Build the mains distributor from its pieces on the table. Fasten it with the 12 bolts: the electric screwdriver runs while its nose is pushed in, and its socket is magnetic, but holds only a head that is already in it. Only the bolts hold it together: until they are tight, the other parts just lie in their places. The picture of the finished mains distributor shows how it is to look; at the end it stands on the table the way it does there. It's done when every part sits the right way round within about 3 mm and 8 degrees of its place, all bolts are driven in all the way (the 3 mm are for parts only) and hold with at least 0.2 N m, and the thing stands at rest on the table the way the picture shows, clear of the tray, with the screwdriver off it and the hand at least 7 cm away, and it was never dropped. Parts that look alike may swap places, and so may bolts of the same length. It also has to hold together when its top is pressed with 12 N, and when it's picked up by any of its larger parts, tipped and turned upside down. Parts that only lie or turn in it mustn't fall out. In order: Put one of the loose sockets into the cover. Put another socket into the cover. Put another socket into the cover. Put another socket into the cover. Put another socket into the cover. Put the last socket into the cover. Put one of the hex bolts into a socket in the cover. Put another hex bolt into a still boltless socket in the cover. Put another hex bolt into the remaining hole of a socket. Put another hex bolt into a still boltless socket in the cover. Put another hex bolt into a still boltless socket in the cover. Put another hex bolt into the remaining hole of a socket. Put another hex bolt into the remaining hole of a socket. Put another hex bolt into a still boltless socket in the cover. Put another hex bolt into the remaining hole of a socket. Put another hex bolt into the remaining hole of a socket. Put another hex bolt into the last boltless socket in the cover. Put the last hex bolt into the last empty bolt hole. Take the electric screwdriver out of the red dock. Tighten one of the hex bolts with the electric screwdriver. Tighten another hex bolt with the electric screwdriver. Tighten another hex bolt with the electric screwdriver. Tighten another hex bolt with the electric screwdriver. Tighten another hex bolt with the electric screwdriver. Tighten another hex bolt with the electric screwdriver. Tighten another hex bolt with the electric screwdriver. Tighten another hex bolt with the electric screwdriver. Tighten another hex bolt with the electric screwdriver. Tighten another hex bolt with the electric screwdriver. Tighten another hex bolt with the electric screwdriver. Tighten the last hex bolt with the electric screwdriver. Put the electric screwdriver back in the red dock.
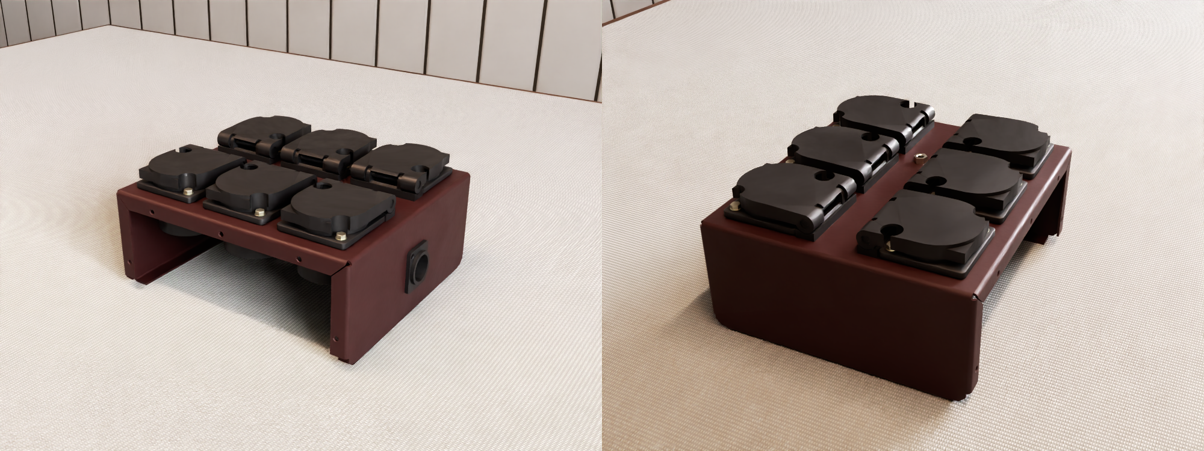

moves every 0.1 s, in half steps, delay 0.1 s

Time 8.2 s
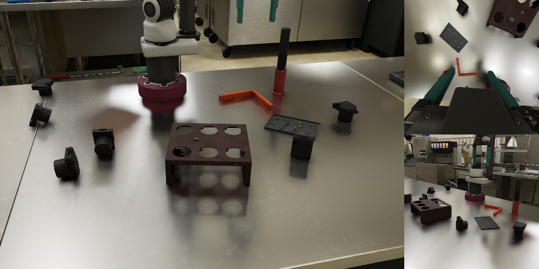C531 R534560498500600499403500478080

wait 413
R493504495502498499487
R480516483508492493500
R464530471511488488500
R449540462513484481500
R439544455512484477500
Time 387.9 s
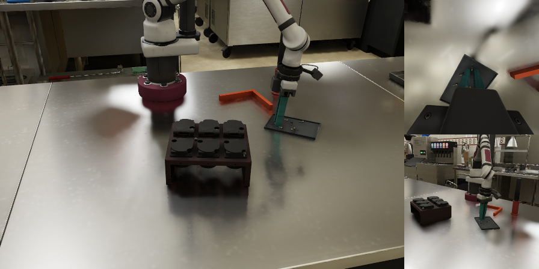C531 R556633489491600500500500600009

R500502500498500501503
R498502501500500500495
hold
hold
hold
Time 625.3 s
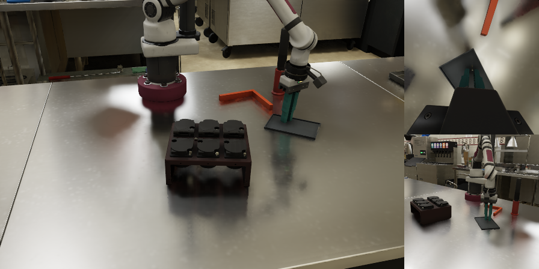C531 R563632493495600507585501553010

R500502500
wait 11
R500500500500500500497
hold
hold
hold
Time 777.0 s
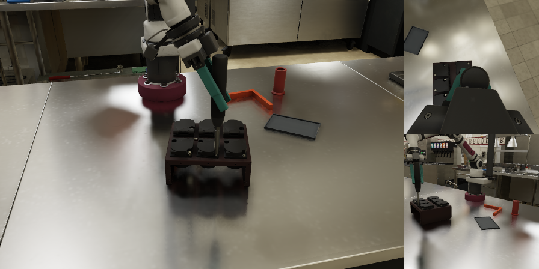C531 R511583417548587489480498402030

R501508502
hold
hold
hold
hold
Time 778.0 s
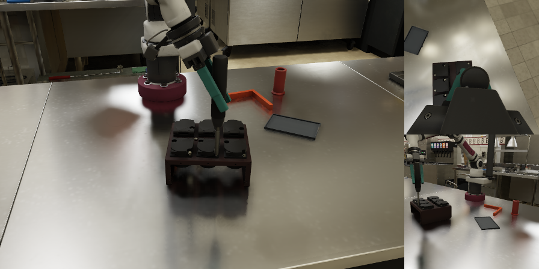C531 R511583417548587489481498402030

R501506502
hold
hold
R499508498
hold
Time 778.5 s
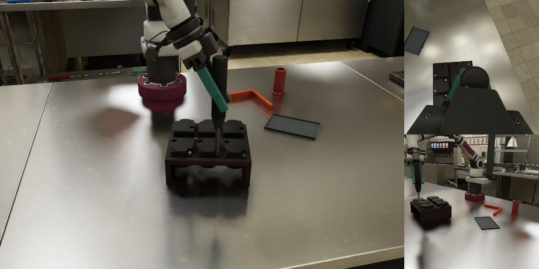C531 R511583417550586489481499402030

hold
hold
R500508500
hold
hold
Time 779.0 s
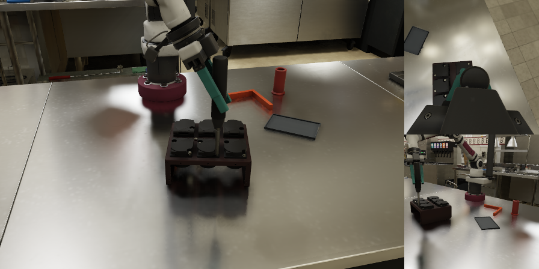C531 R512584417549586489480499402030

hold
R500508500
hold
R500510500
hold
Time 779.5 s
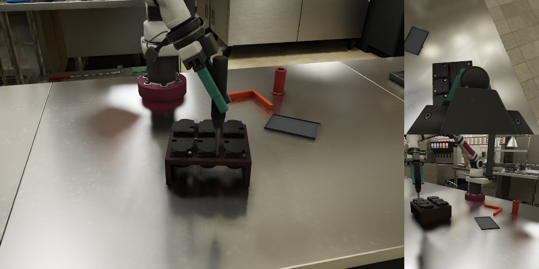C531 R512584417549587489480499402030

hold
hold
hold
hold
hold
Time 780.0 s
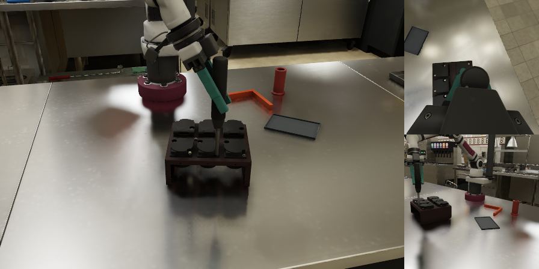C531 R512584417549587489480499402030

hold
hold
hold
R500508500
hold
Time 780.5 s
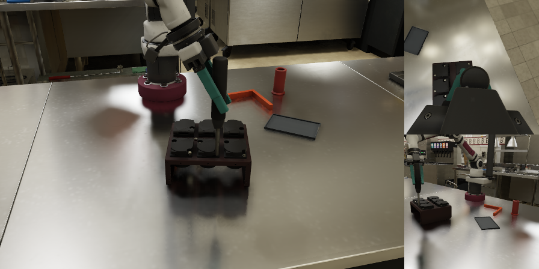C531 R512584417549587489480499402030

hold
hold
hold
hold
hold
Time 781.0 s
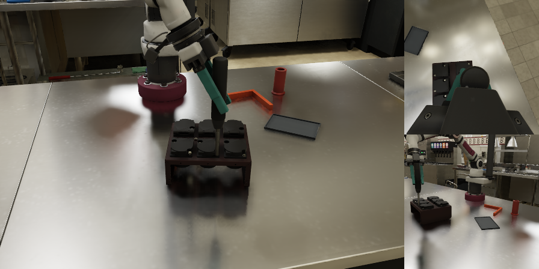C531 R512584417549587489480499402030

hold
R500508500
hold
hold
hold
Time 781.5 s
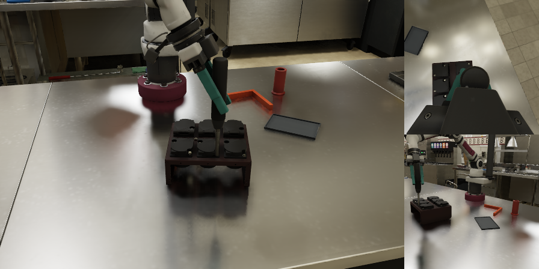C531 R512584417549587489480499402030

R500508500
hold
hold
hold
hold
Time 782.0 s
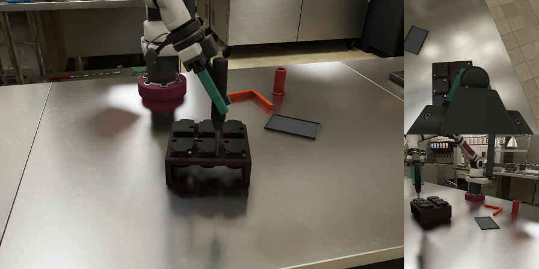C531 R512584417549587489481499402030

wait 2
R500504500
R500498500
R501494502
R501490502
R500484500
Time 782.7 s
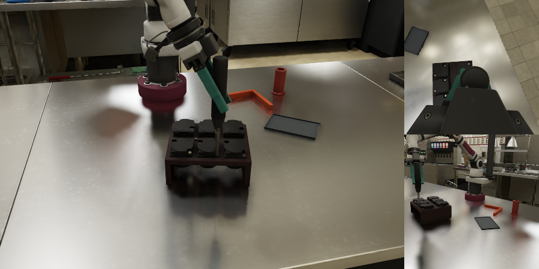C531 R512584417548587489481498402030

R500472500
R494474505
R486486515
R475492527
R466494537
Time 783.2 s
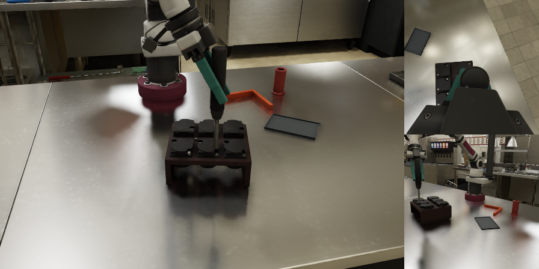C531 R509579420549587489480498402030

R463496537
R469500532
R480502520
R492504509
hold
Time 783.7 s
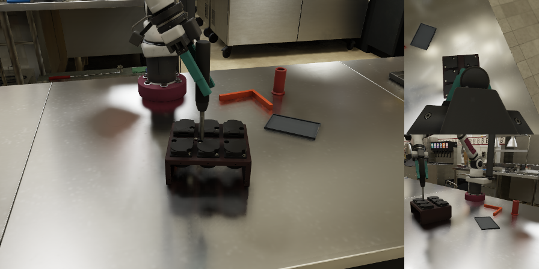C531 R503579427549587489480499402030

R500500500
hold
hold
hold
hold
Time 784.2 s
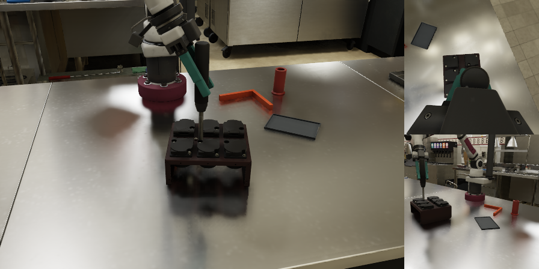C531 R503579427548587489481499402030

hold
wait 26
R498500501
R497502500
R497504500
R498506501
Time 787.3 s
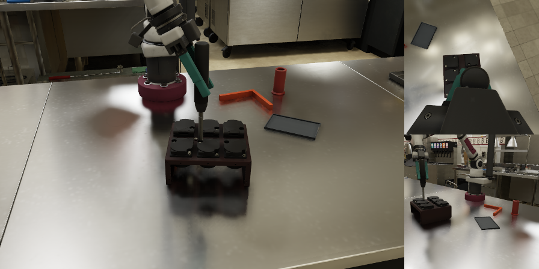C531 R502580427548587489481499402030

R498506501
R498504501
R498504501
R498508501
hold
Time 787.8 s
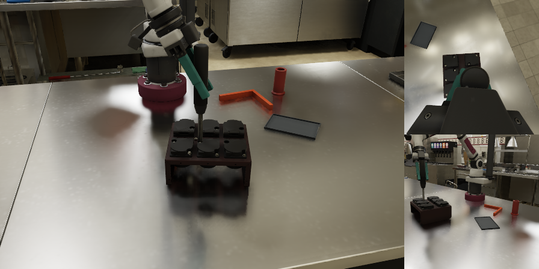C531 R502581427549587489480499402030

R500506500
R502506499
R502508499
R500510500
R500510500
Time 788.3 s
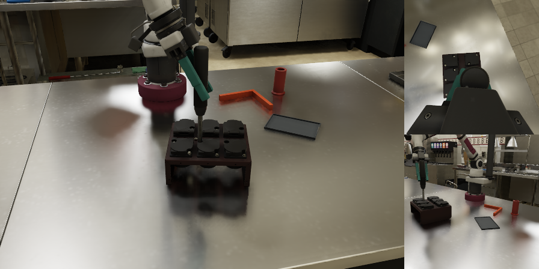C531 R502582427548587489481499402030

R500508500
hold
R500506500
R500506500
R500506500
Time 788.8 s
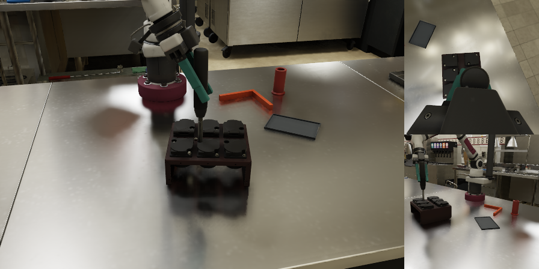C531 R502583427549587489481499402030

hold
hold
R498506501
hold
R500508500
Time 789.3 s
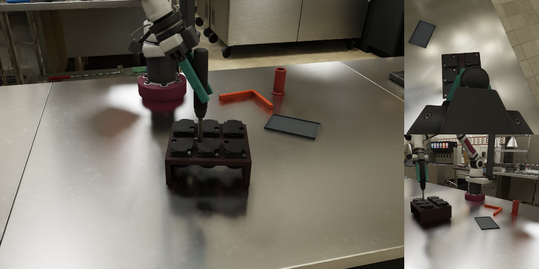C531 R502583427549586489481498402030

hold
hold
hold
hold
hold
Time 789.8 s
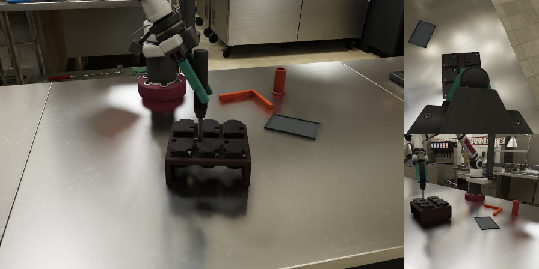C531 R502583427549587489481499402030

R498506501
R498508501
hold
hold
R500506500
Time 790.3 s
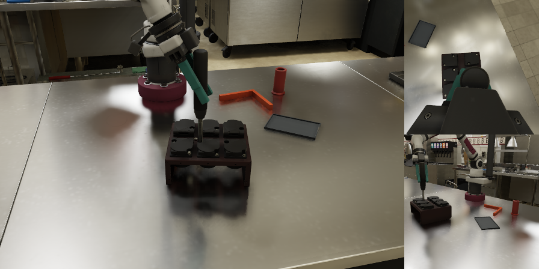C531 R502584427549586489481498402030

hold
hold
R501506502
hold
hold
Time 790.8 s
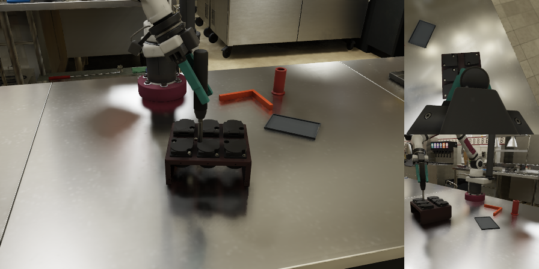C531 R502584427549587489480498402030

hold
R500508500
hold
hold
hold
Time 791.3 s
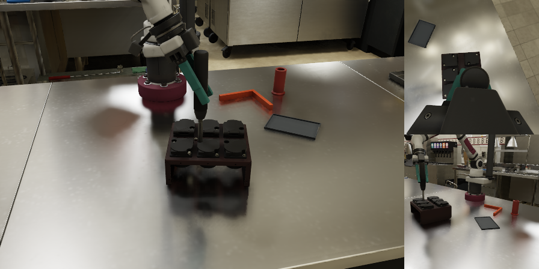C531 R502584427549587489481499402030

hold
R500508500
hold
hold
R498506501
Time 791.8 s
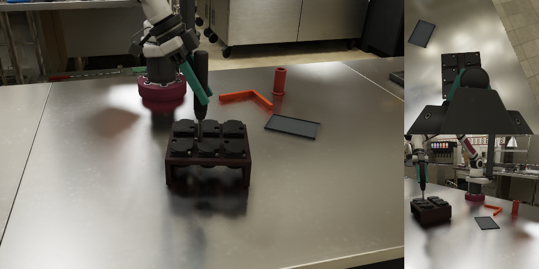C531 R502584427549587489481499402030

hold
hold
hold
hold
hold
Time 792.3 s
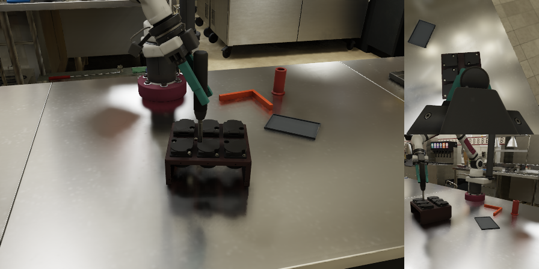C531 R502584427549587489481498402030

hold
hold
hold
hold
R500504500
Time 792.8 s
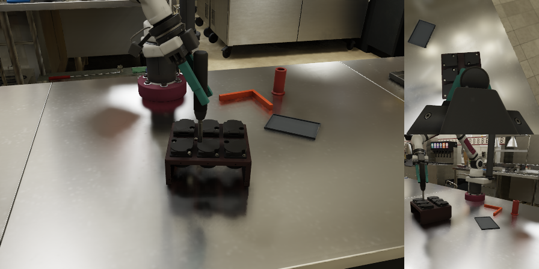C531 R502584427549586489481499402030

R500498500
R498494501
R498490501
R500484500
R500472500
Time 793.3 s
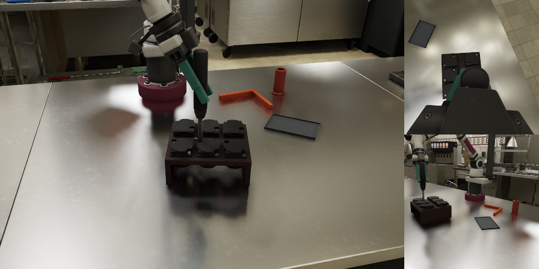C531 R502582427548587489481499402030

R496476495
R491486487
R486492475
R480494465
R479496463
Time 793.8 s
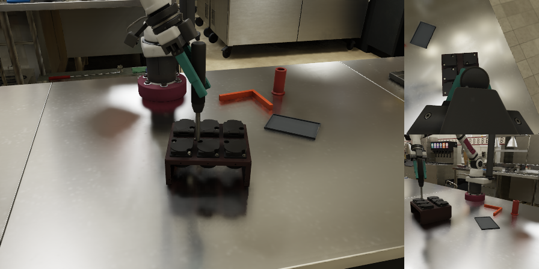C531 R500579423548587490481499402030

R482500470
R489502481
R494504490
hold
hold
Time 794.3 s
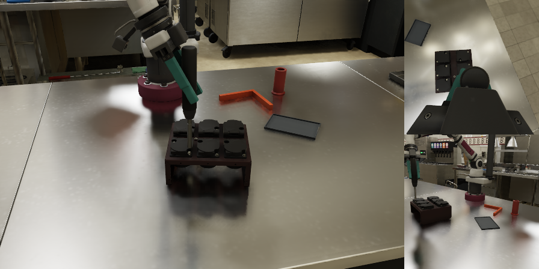C531 R497579417548587489481499402030

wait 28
R500500500
R500502500
R502504499
R502504499
R500504500
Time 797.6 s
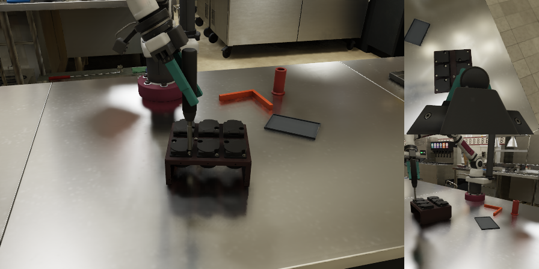C531 R497580417548587489481499402030

R497504500
R497504500
R499504498
R500504500
R501502502
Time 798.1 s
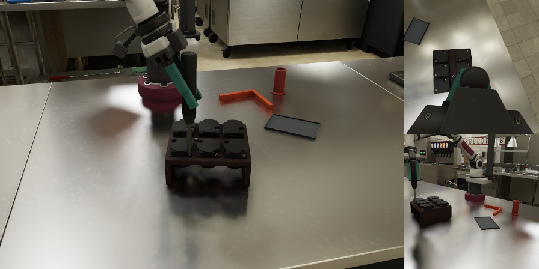C531 R497582417548587489480499402030

R503502503
R501504502
R501506502
R498506501
R500508500
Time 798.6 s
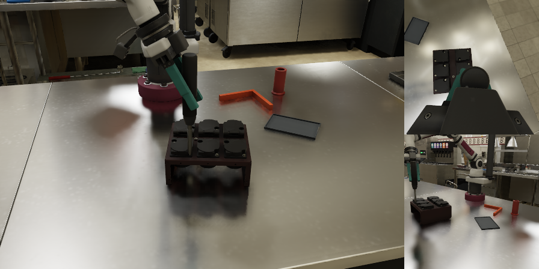C531 R497583417548587489480498402030

hold
R500506500
hold
hold
hold
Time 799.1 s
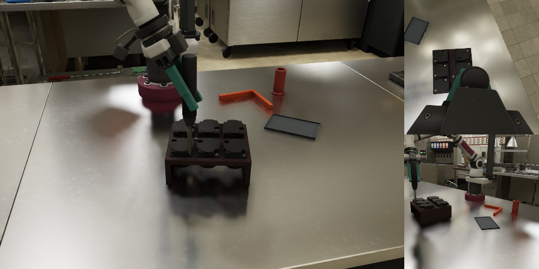C531 R497583417548587489480499402030

hold
R500506503
hold
R500506500
hold
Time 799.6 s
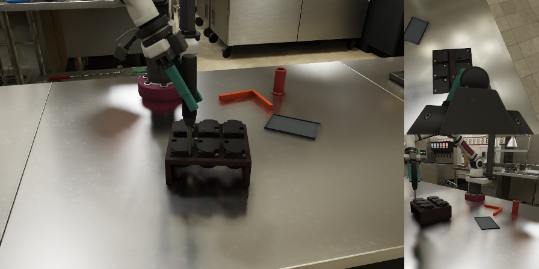C531 R497583417549587489480498402030

R500508500
hold
hold
hold
hold
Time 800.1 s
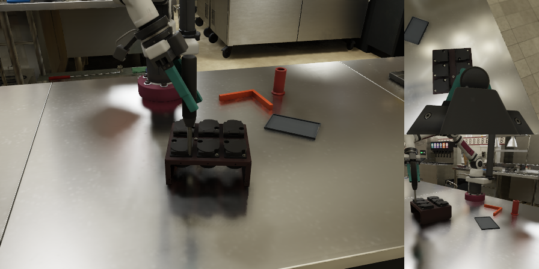C531 R497583417549587489480499402030

R501508502
hold
hold
R500506500
hold
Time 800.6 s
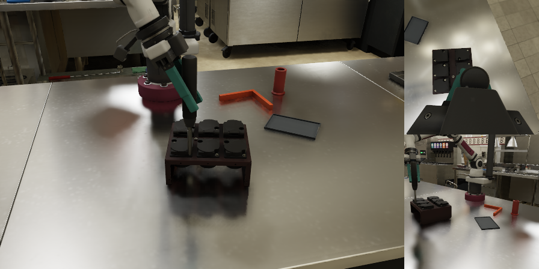C531 R497584417548587489480498402030

hold
hold
hold
R500508500
hold
